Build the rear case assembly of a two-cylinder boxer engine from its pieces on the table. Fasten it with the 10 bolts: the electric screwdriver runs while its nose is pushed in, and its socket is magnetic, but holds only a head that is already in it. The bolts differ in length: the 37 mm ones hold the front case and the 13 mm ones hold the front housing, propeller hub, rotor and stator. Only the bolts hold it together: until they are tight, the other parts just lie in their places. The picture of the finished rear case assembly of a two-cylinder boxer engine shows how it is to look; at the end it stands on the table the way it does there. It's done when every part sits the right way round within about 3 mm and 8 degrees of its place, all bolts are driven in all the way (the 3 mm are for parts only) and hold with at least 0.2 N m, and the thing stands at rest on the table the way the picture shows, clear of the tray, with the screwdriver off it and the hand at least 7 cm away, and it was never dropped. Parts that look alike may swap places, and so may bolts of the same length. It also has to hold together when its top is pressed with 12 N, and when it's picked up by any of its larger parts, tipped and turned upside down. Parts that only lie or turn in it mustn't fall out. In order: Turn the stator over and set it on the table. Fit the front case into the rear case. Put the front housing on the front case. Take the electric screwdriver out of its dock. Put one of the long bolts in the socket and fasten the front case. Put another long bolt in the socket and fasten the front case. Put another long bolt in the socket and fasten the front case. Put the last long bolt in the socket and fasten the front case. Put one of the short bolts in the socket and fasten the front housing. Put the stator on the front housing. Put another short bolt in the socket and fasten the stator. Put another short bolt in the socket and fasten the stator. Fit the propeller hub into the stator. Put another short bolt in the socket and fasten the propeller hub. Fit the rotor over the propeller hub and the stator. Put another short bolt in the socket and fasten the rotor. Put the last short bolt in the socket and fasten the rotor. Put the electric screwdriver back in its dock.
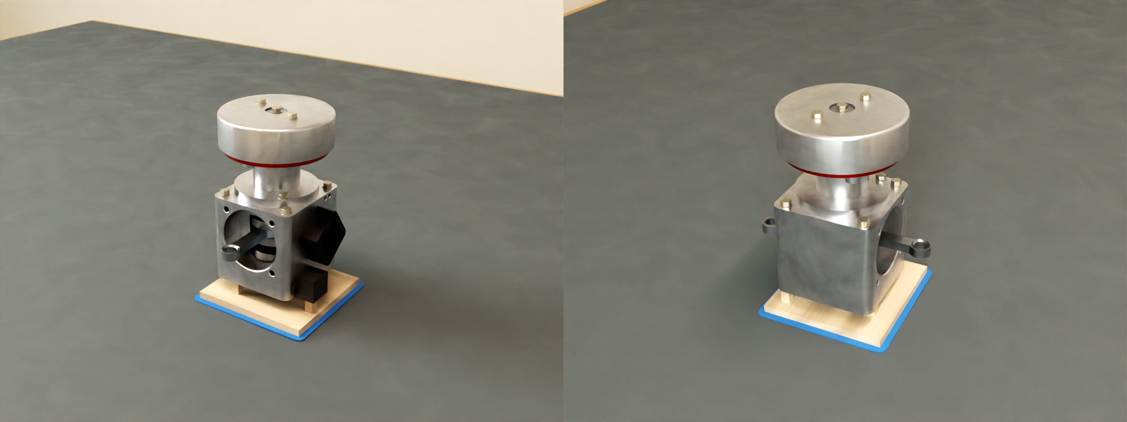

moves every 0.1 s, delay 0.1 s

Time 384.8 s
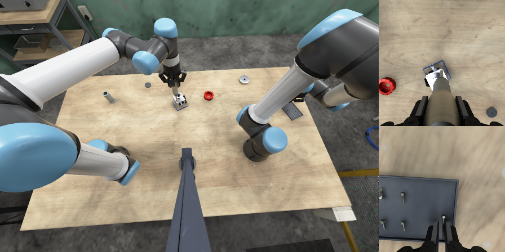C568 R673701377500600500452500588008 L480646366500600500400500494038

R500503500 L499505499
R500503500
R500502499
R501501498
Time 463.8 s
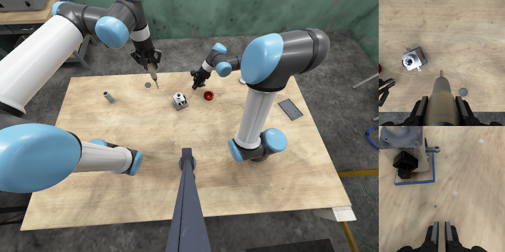C568 R507696401455587479462503592008 L452627377500600500400500494038

R474499488507510485500
R478502490505508488500
R484506492504506491500
R491510495503503495500
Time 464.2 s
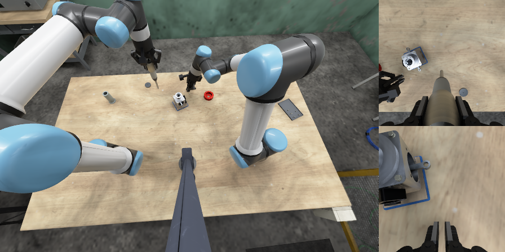C568 R496696396472596491475501597008 L452627377500600500400500494038

R498511498501501498500
R502508500
R504504501
R505501501
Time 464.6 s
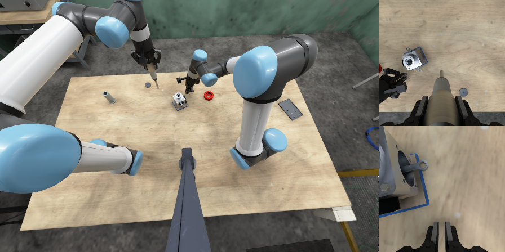C568 R496700395475597493477501597008 L452627377500600501400500494038

R505500501
R505500502
R506500502
R506499501
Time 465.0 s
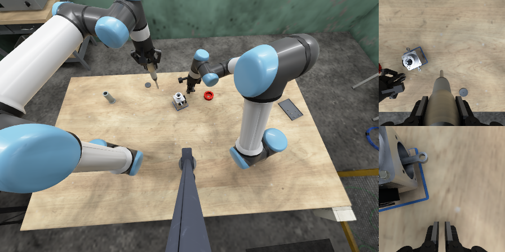C568 R498700396475597493477501597008 L452627377500600500400500494038

R506498501
R507495501501500499500
R508491501501500496500
R508491500502500491500
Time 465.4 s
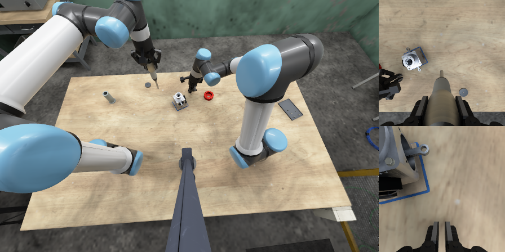C568 R501699396476597494477500597008 L452627377500600500400500494038

R508493498503500485500
R507496497504500484500
R505497498503500487500
R502499498502500492500
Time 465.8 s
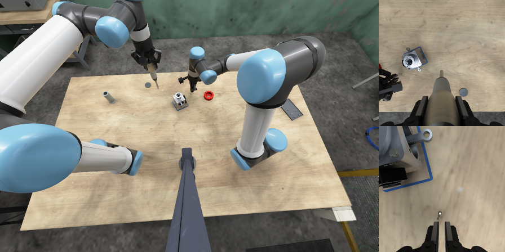C568 R504696396495600499477500597008 L452627377500600500400500494038

R500499499
hold
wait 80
R500501500500501500500
R500503500500505500500
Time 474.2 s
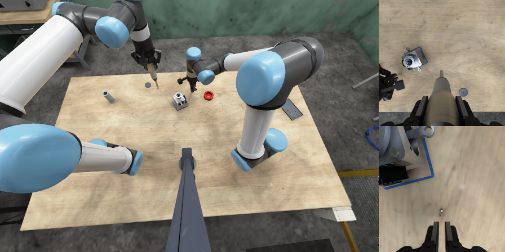C568 R505696395500600500477500597008 L452627377500600500400500494038

R501506499500510500500
R501509498500515500500
R500510498500516500500
R500510498500512500500
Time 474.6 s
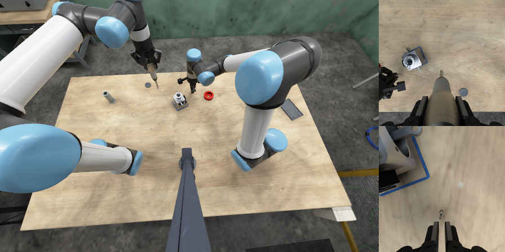C568 R505698395500600500491500600008 L452627377500600501400500494038

R501509499500507500500
R500508499
R500507499500501500500
R500505500
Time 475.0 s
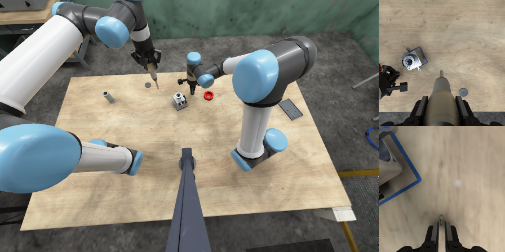C568 R505702394500600500504500600008 L452627377500600501400500494038

hold
R500502500
hold
hold
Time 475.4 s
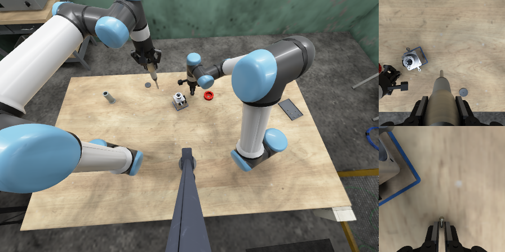C568 R505703394500600500504500600008 L452627377500600501400500494038

hold
hold
R500501500
R500500500
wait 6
R500500500500500500492
hold
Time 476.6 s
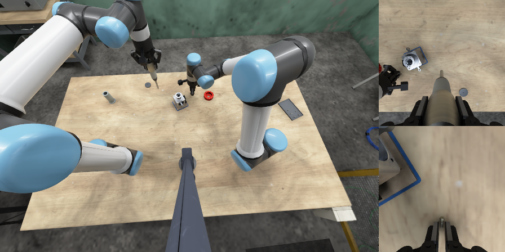C568 R505703394500600499504501600008 L452627377500600500400500494038

hold
hold
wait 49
R500498500 L502497501
R500494500 L506493501
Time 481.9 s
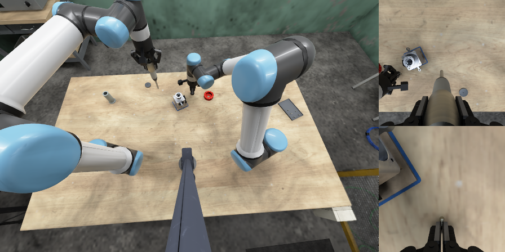C568 R505703394500600499504501600002 L452627377500600500400500494038

R500489500499499503500 L512487503
R502484500498498507500 L519480505
R504479501497496512500 L526474507
R505478501495494518500 L532471509
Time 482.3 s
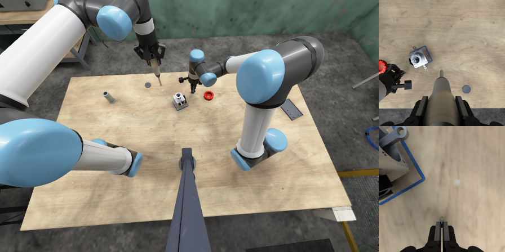C568 R506698394493600498502502600002 L459620379500600501400500494038

R507478501493492522500 L536475510
R508478501493491525500 L538482511
R508478501492491526500 L540490512
R508478502492491525500 L542496512
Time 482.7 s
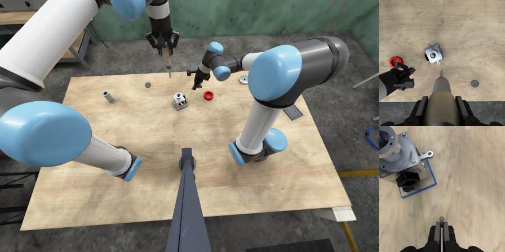C568 R508688394461591487488509599002 L475610384499600501400499494038

R508478501492492525500 L543499512
R508478501493492525500 L543500512
R508478502493491525500 L544498512
R508478502492491525500 L545496513
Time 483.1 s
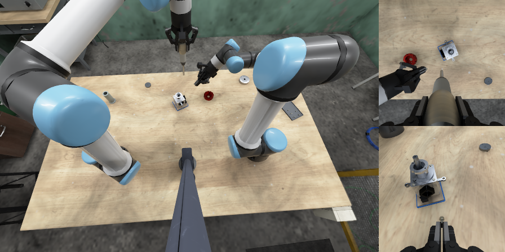C568 R512678395434570473472511595002 L494610389499600500400499494038

R509477502492491526500 L543494512
R509477501492491526500 L539493511
R509477501492491525500 L530493509
R509479501493491523500 L519496506
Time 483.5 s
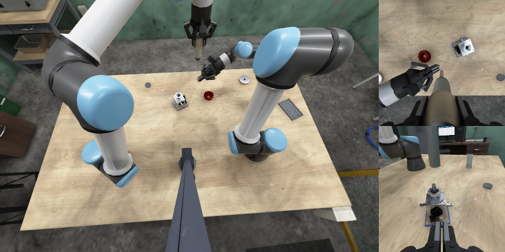C568 R516668396417538459458506590002 L512607394499600500400499494038

R507482501494492520500 L510497503
R505488501495494514500 L504498501
R503494501497496508500
R501499500498498504500
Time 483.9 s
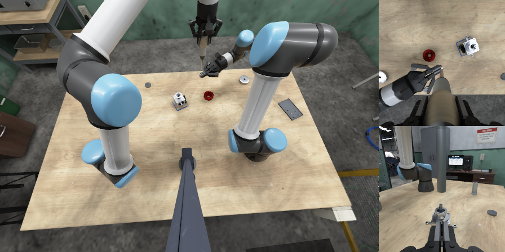C568 R519661396415515450449501586002 L516607395500600500400500494038

hold
hold
hold
hold
hold
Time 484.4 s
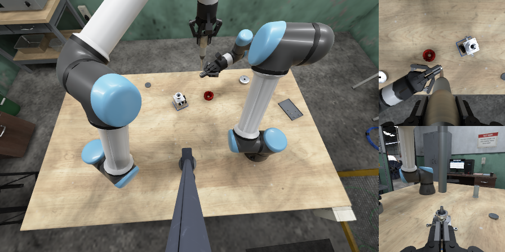C568 R519661396415512448448501585002 L516607395500600500400500494038

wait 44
L500500500
L500504500
L500508500
L501512500
L501515500
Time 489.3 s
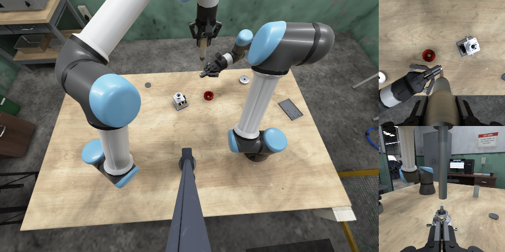C568 R519661396415512448448501585002 L516610395500600500400500494038

L500513499
L500509499
R500499500 L500505500
L500504500
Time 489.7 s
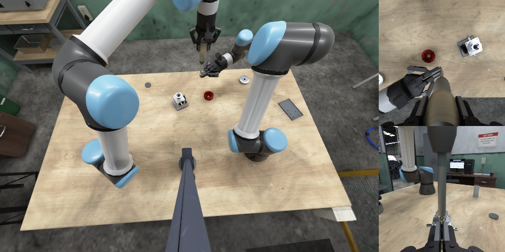C568 R519661396415512448448501585002 L516615395500600500400500494038

L500501500
L500501500
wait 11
L500501500
L500502500
L500504500
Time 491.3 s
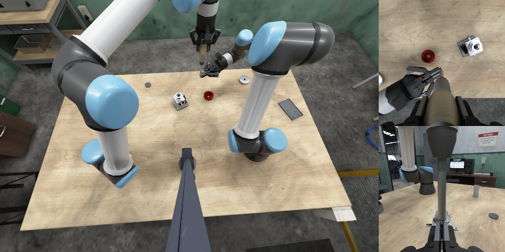C568 R519661396415513448448501585002 L516616395500600500400500494038

L501504501
L501505501
L501506500
hold
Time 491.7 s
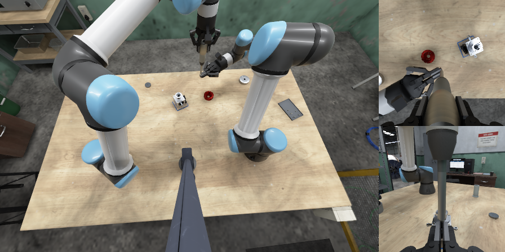C568 R519661396415513449448501586002 L516617395500600500400500494038

L500503501
L500502501
hold
L501501500
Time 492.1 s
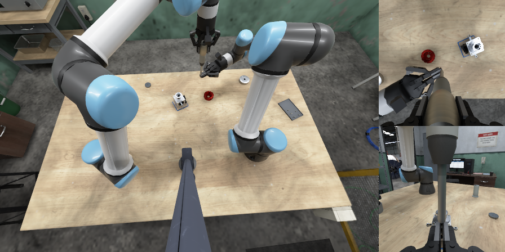C568 R519661396415513449448501586002 L517618395500600500400500494037

L500498500
L500498500
L500499500
hold
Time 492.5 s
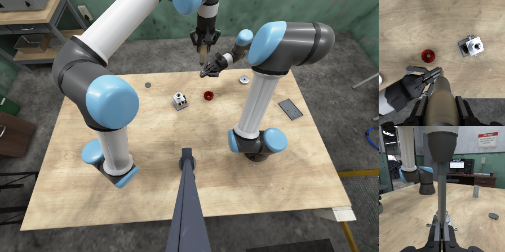C568 R519661396415512449448501586002 L517617395500600501400500494038

hold
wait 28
R500500500500500500514
R500500500500500500508
hold
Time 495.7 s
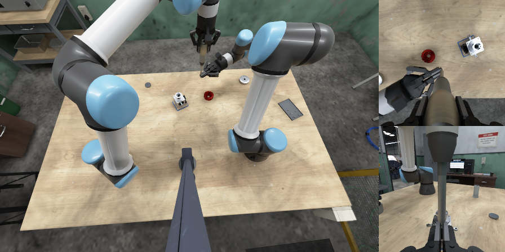C568 R519661396415512448448501585002 L517617395500600501400500494038

hold
hold
R501500501
R503499502
R508499505
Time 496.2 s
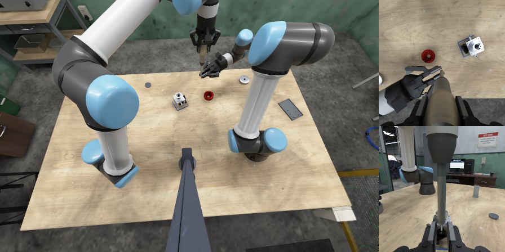C568 R519661396415512448448501585014 L517617395500600500400500494038

R512498508500500500503
R514500508501501497500 L497501497
R515503507501503494509 L493503494
R511506503502505490500 L487506490
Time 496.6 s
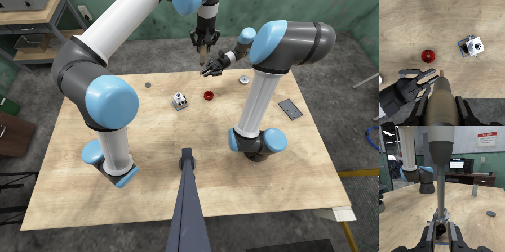C568 R524660399415514449449501586017 L516618395500600500400500494038

R507511499503506484509 L481510485
R505513495504508480500 L475512479
R504516494504509478508 L469515476
R503516493505510476500 L468516475
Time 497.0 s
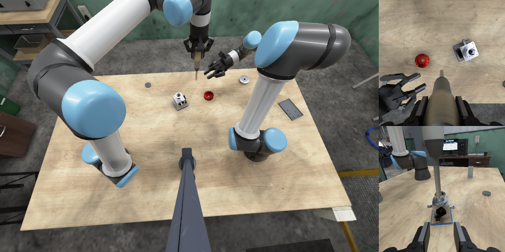C568 R528665399416533457457508590033 L508622388500600500400500494038

R503517493505511475509 L469516476
R504517493506511475500 L471516477
R504517493506510475508 L474517479
R503516493506510475500 L480517484
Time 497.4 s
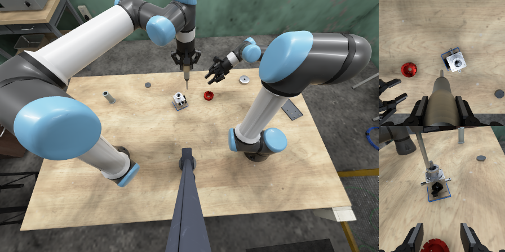C568 R529673396428563471475515596051 L494630378500600501400500494038

R504516493505510476508 L488516490
R504516494505510477500 L494512494
R504516494505510476508 L498507498
R504515493505510476500 L500503500
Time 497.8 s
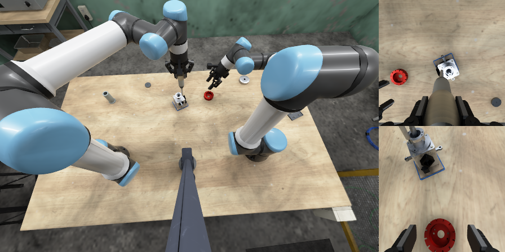C568 R531680393452586485494514599068 L488637373500600501400500494038

R505515493505510476506 L500501500
R505514494505510477500
R504513494505508479500
R502510495504506484500 L500499500
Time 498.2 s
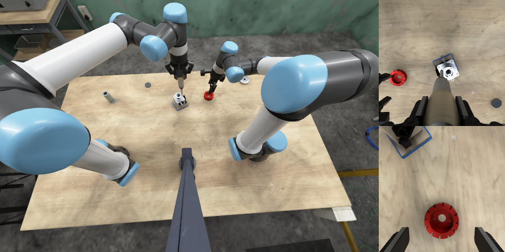C568 R533687391482598495513507599083 L488639372500600501400500494038

R501506497502504490500
R501503498501502494500
hold
hold
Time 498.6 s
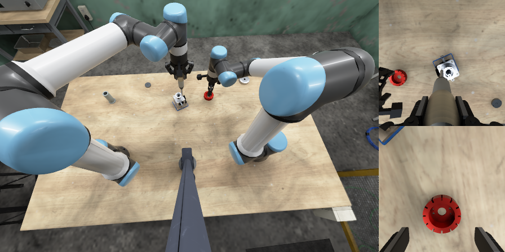C568 R534690389500600499520501598083 L488639372500600500400500494038

hold
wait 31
L500500500
L500502500
L500503500
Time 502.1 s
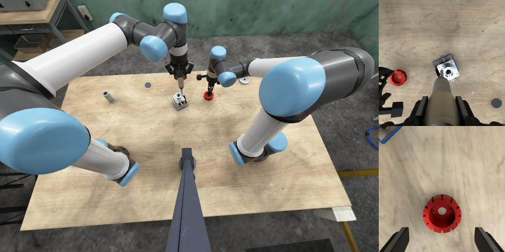C568 R534690389500600499520501598083 L488639372500600501400500494038

L501503500
L501503500
L500503500
L500502500
